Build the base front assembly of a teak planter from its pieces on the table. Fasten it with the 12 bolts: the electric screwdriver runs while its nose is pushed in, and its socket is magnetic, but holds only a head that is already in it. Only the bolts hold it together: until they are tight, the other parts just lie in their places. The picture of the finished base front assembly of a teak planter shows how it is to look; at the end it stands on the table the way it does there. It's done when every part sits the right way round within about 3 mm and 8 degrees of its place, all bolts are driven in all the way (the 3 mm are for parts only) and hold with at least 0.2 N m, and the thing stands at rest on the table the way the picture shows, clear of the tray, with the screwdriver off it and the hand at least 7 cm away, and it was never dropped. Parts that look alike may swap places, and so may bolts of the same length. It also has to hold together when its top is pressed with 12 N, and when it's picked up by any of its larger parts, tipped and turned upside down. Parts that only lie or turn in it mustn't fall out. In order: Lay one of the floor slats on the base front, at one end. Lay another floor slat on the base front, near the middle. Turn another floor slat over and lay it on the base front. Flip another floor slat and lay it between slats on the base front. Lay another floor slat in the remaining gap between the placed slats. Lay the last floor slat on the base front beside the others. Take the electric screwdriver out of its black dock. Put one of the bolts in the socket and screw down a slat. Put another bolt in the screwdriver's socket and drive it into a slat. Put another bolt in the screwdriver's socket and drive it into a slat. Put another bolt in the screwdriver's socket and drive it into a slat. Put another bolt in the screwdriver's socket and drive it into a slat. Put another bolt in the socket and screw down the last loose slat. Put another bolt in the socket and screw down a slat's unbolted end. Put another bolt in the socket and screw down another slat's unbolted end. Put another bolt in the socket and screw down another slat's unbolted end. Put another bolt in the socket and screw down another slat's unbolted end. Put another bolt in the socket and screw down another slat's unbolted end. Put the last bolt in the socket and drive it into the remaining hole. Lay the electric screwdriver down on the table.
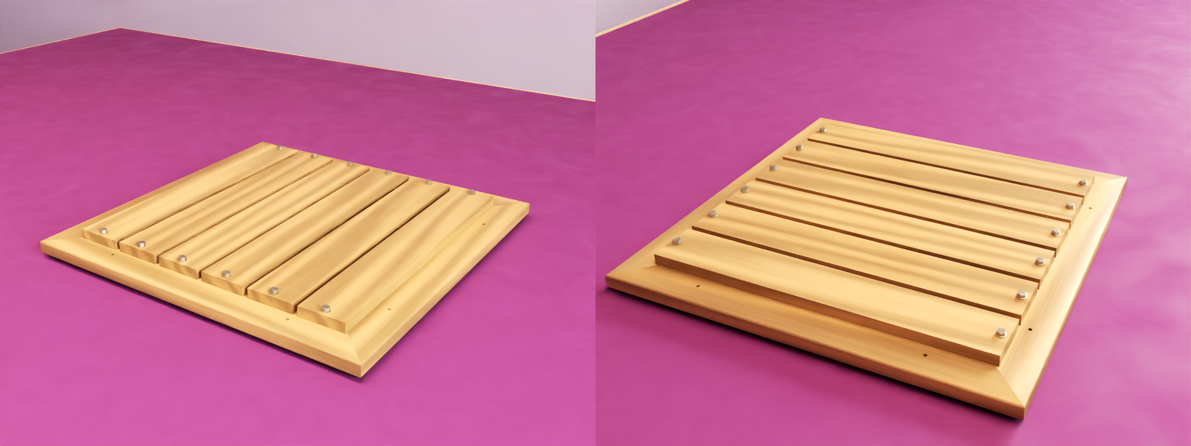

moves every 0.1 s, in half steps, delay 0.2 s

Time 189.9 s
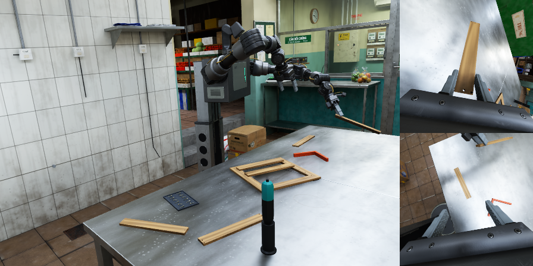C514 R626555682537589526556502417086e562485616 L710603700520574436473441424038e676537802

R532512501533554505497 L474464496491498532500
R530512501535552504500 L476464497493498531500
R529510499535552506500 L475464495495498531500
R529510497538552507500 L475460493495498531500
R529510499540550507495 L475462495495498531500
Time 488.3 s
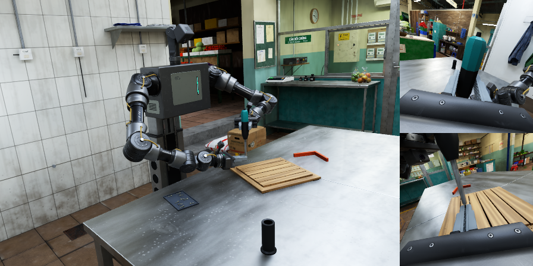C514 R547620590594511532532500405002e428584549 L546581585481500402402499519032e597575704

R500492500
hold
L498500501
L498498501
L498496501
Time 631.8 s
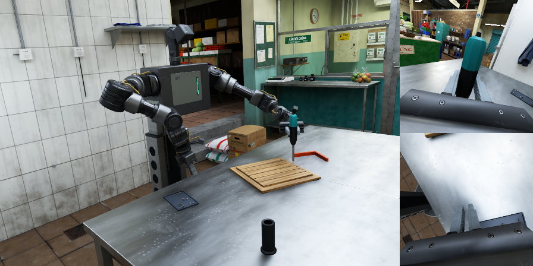C514 R480627561519597515544506410010e417526531 L603589571481501402402500519032e598574699

R442530461484500522500 L543530491
R470534476 L524524495
R489540491495500506500 L508530500
R499524498 L503518501
hold
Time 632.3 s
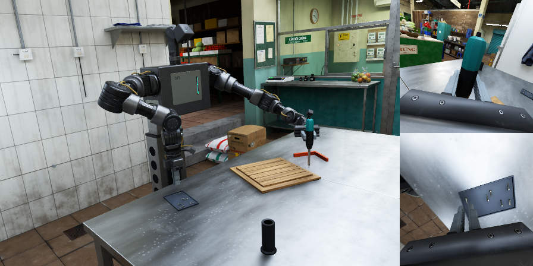C514 R465633550501600501544501410010e417530531 L616595568481501402402500519032e595572690

hold
R498500501
hold
hold
hold
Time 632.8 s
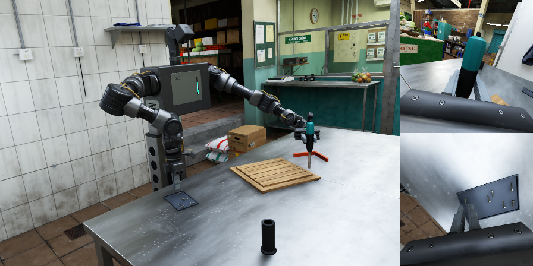C514 R465635550500600500544500410010e418531531 L616596568481501402402500519032e595573690

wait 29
L498500501
L496502501
L496504501
L498502501
L500502500
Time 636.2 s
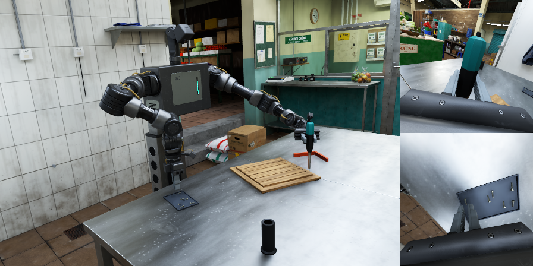C514 R465635550500600500544500410010e418531531 L616597569481501402402500519032e595573690

L500504500
L498504501
L498504501
hold
hold
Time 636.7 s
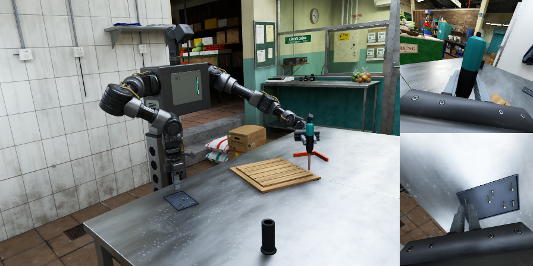C514 R465635550500600500544500410010e418531531 L616598568481501402402500519032e594574689

hold
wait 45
L500504500
L500510500
L498514501
L498512501
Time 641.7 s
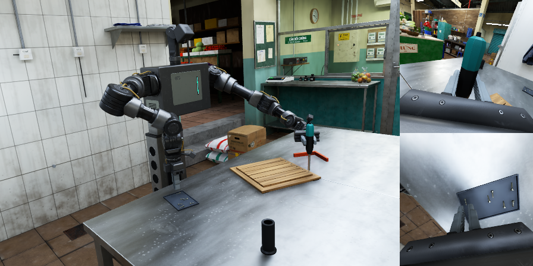C514 R465635550500600500544500410010e418531531 L616599568481501402402500519032e594574689

L499512503
L501514502
L500512500
R502500499
hold
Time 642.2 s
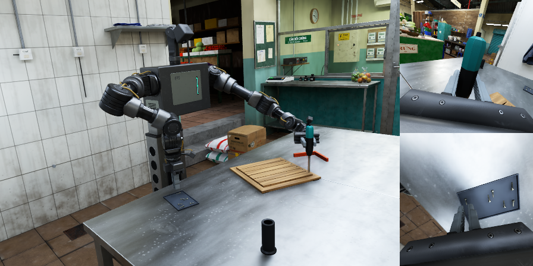C514 R465635550500600500544500410010e418531531 L616601569481500402402500519032e593575688

hold
hold
R502502499500504500500 L500510500
R503504501500510500500 L500512500
R503508501500518500505
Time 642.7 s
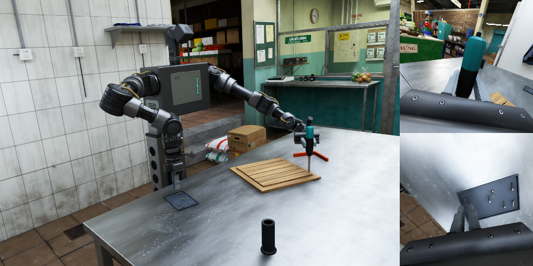C514 R465635550500600500544500410010e418531531 L616601569481500402402500519032e593575688

R505514503500530500500
R505518503500536500504
R505516503500534500500 L500512500
R503514501500524500500
R501516502500514500500
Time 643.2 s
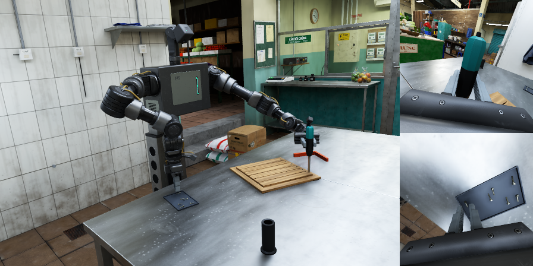C514 R466638551500600500522500403014e419534531 L616601568481500402402500519032e593575688

R502514499
R501508497
R502502493 L500512500
R502500487
R503500482
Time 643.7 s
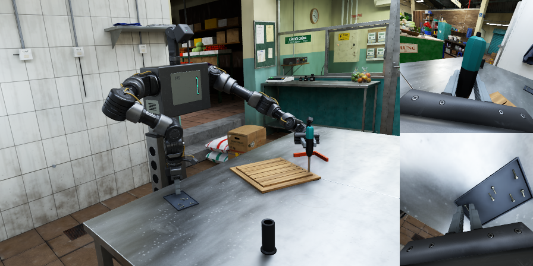C514 R466641551500600500514500401014e420536531 L616602568481500402402500519032e593575688

R502502480
R501502483
R502500487 L500512500
R503500491
R503500495
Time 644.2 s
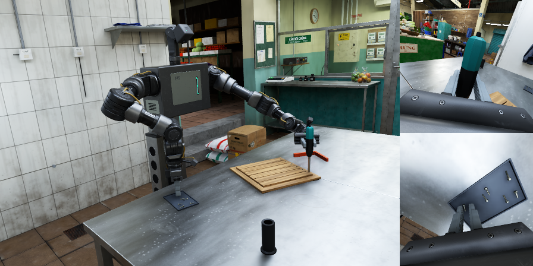C514 R466641547500600500514500401014e419536531 L616602568481500402402500519032e593575688

R498500501
R492498507
R488500510
L500512500
R499506503
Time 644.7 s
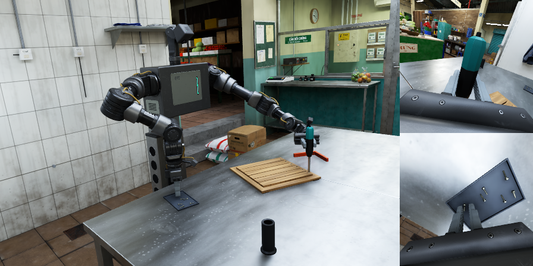C514 R466641547500600500514500401014e418535531 L616602568481500402402500519032e592575687

R502510499
R502510499
hold
hold
L500512500
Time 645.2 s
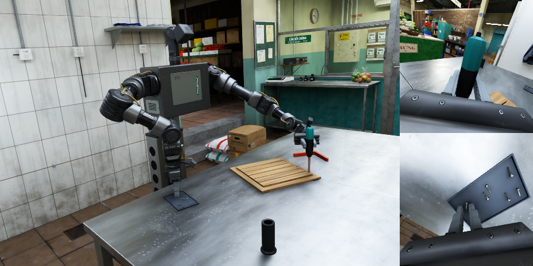C514 R465642548500600500514500401014e418536531 L616602568481500402402500519032e592575687

hold
R502502499500500500496
L500512500
R502502499500500500496
R499502498500500500497
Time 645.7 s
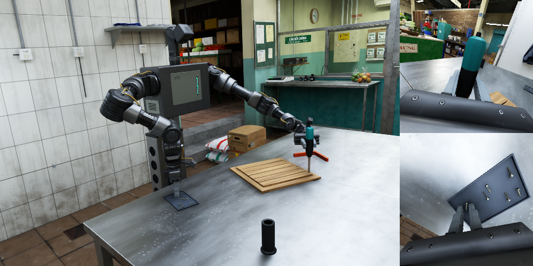C514 R465642548500600500514500401012e418536531 L616602569481500402402500519032e592575687

L500512500
R499502498500500500497
L500512500
hold
hold
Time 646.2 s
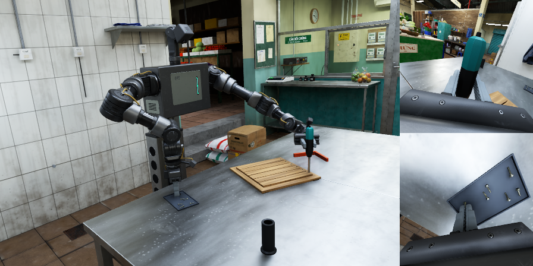C514 R465642548500600500514500401002e418536531 L616602569481500402402500519032e592576687

hold
R502502499500500500505 L500512500
hold
R502496499
R502480499
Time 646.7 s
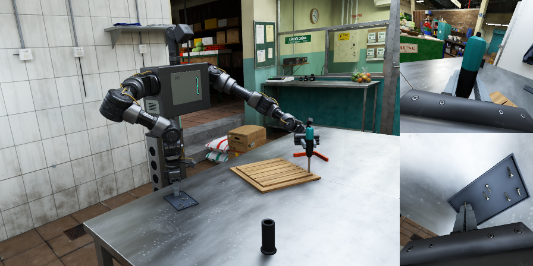C514 R465642548500600500514500401002e418536531 L616602569481500402402500519032e592576687

R506464500 L500512500
R514454504501500497500
R531456511502500493500
R557472522505498488500e525484499
R583488531505496484500
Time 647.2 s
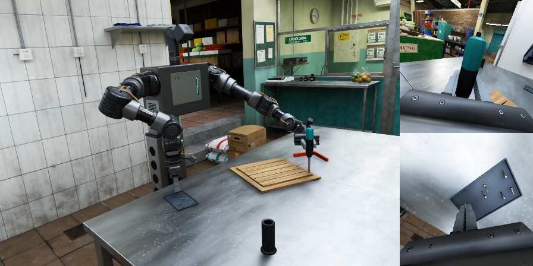C514 R466634548502600500514500401002e417532531 L616603569481500402402500519032e592576687

R597496537505494482500
R604498539506494477500 L500512500
R605500541506496477500
R604498539506496477500
R609498540505496475500e552518507
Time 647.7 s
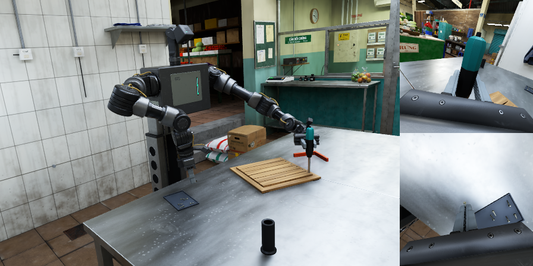C514 R488631557517598505518502402002e429534531 L616603569482500402402500518032e592576688

R607498542505494475500
R607496542505494475500 L500512500
R605496543506494477500
R607496542507496477500
R605498541507496477500
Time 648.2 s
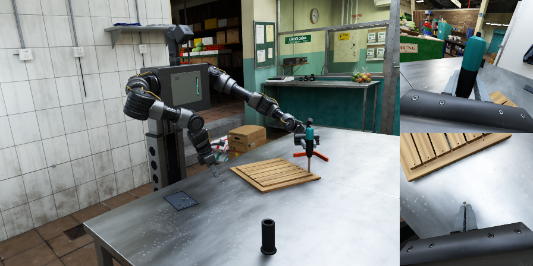C514 R516630568536593510523502403002e443540533 L616603569481500402402500519032e592576688

R604496539505496475500e548528521
R604496539505496475500
R605496541505494475500
R605498543506494477500
R607496540506496477500
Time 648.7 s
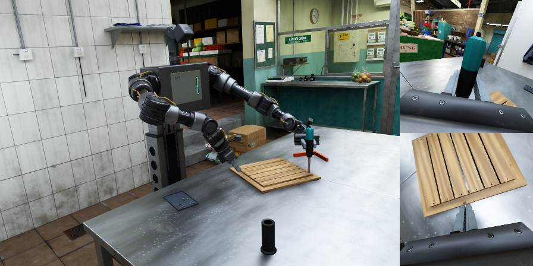C514 R542629579554583517527502404002e456548539 L616603569481500402402500519032e592575687

R604498539506496477500
R604496537505496475500
R594500534504496478500
R575508527503496482500
R551518518502498487500
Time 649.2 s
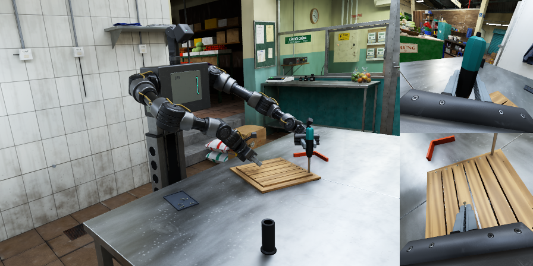C514 R569628590568570524532501405002e470557549 L616603569481500402402500519032e592575687

R525532507
R507536502
R500530500
R499520498
hold
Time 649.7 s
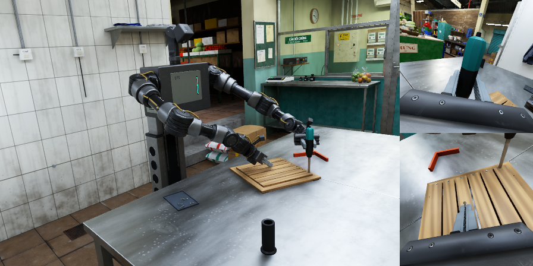C514 R578634593573564525533500406002e474564554 L616603569481500402402500519032e592575687

hold
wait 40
L500508500
L500502500
L500496500
L500490500
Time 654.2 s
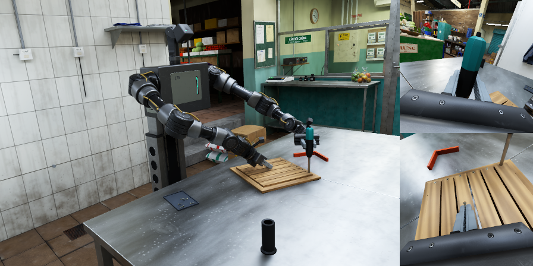C514 R578635593573563525533500406002e473564555 L616602569481500402402501519032e592575687

L500486500
L500478500
R499502498 L498470501
R499496498 L496470501
R497486499 L482470503
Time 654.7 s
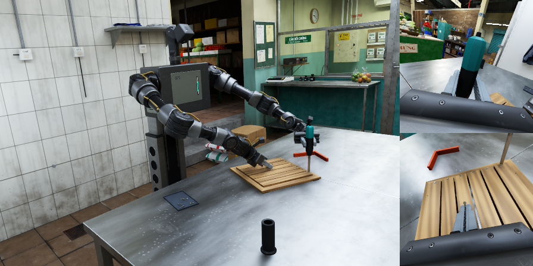C514 R578635593573563526533500406002e473564554 L616599569481501402402500519032e594573689

R498474501e500478487 L459470510
R492468502501500496500 L432470517
R485470500502500493500 L415468524
R479478498505500488500 L405464525e507500550
R472484496506500486500 L403466524
